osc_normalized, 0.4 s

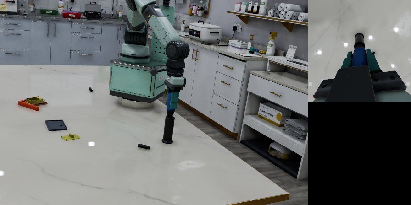R 405 325 168, -1 0 -100, 78 62 0, 37. Camera 1778 732 598, -90 -32 -29, -36 93 10

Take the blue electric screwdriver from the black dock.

[-0.010, -0.016, 0.469, 0.000, 0.000, 0.000, 0.99]
